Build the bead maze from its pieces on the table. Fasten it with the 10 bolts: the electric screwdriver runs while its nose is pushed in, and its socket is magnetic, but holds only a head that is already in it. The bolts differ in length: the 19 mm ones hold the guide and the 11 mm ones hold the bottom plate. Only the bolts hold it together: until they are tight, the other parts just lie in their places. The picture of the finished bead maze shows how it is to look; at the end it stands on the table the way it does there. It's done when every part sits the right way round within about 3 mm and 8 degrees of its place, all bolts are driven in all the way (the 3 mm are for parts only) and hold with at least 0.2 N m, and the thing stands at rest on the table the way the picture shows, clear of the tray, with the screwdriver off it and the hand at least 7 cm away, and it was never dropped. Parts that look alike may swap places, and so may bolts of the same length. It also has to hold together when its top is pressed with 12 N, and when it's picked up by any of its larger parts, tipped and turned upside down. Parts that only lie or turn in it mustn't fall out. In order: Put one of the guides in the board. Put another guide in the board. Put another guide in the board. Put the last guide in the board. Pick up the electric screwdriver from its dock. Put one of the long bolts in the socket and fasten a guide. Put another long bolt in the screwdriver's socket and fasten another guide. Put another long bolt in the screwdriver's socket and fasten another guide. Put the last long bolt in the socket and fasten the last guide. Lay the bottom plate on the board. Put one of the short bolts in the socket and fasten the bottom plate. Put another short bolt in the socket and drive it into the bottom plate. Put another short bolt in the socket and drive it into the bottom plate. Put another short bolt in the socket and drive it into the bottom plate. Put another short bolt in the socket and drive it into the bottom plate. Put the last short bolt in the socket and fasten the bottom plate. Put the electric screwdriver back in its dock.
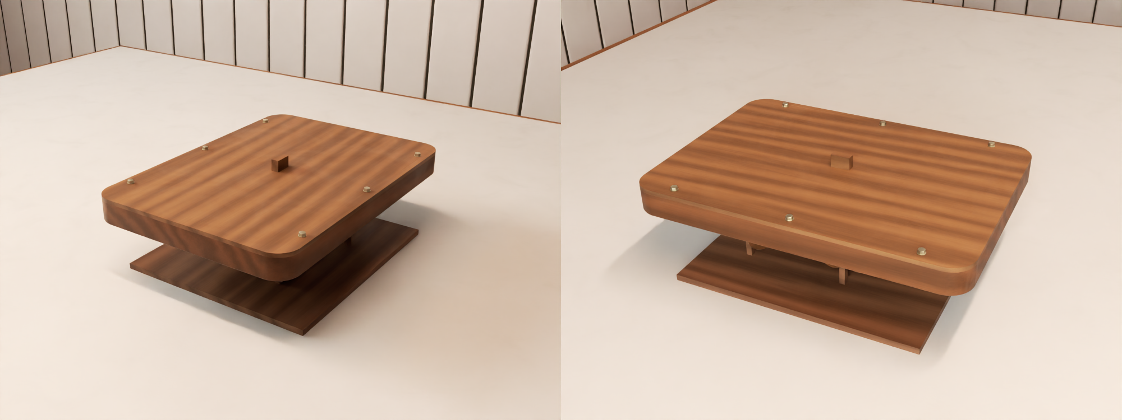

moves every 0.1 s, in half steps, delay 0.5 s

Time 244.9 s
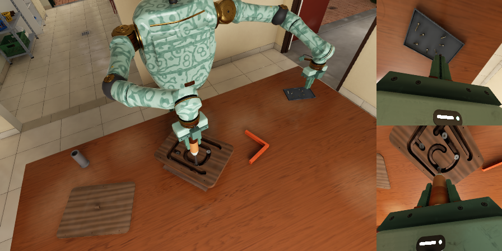C549 R490660360500600499588500548034e426611391 L640701474496600499590505543003e606623533

L394468448502460524500
L392468448502460526500
L392466448501460528500
L396468450503460528500
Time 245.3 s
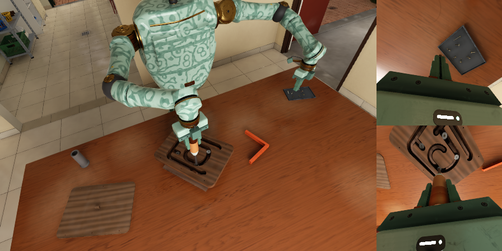C549 R490660360500600499588500548034e426611391 L622696465487599496575513564003e606621533

L400472453503460528500
L402472453505462529500
L402470455509464531500
L400474453511466533500
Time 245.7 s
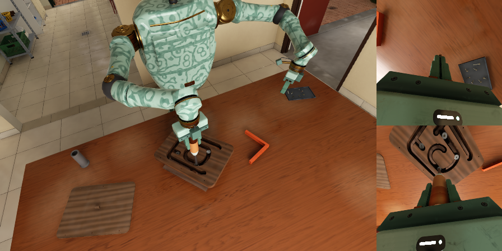C549 R490660360500600499588500548034e426611391 L598688453470595489547524585003e606623530

L400480451511466533500
L398484449511464535500
L396484448511466535500e481548462
L394486450509472535500
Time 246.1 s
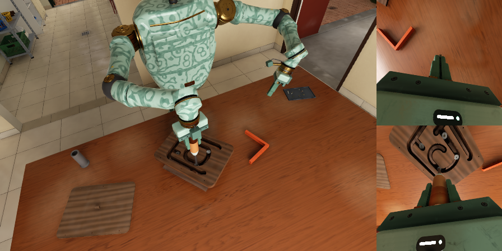C549 R490660360500600499588500548034e426611391 L580683445458589484521527594003e606627527

L394488452507478535500
L396492452505482533500
L396494450503484532500
L398496451501486532500
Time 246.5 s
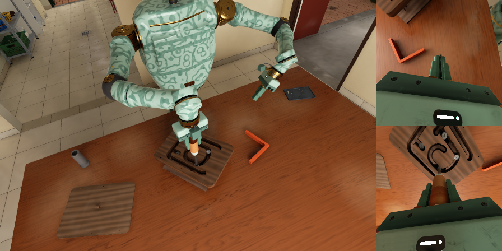C549 R490660360500600499588500548034e426611391 L559679434442578479491520598003e605634518

L406496455501488532500
L423494465502490526500e458546472
L446494475500492518500
L471496487
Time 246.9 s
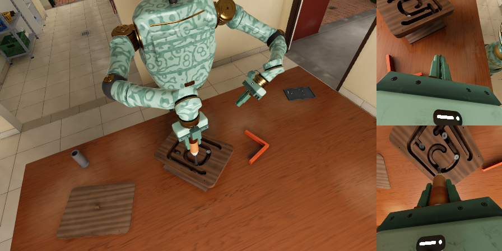C549 R490660360500600499588500548034e426611392 L534677423427562472471509595003e598647507

hold
L500500500500500500500
hold
hold
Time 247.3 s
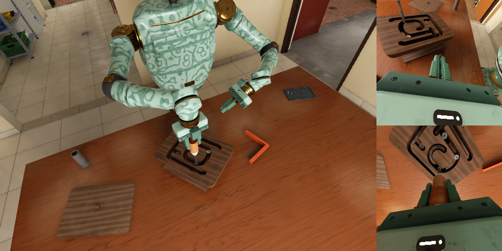C549 R490660360500600499588500548034e426611392 L519676416419549468464501593003e591655501

hold
R500506502
R500500502
R500498502
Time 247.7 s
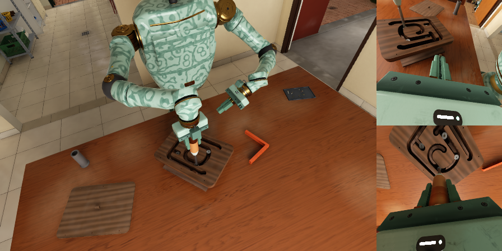C549 R490660360500600499588500548034e426611392 L517675415418547467463501593003e589657500

hold
hold
hold
hold
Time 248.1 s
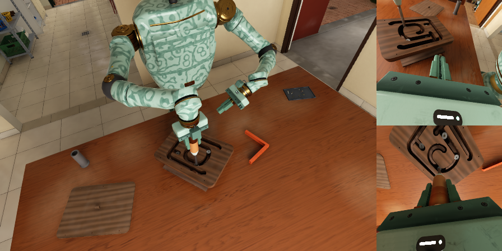C549 R490660360500600499588500548034e425611392 L517675415418547467463501593003e589657500

hold
hold
R502500500
R502498500
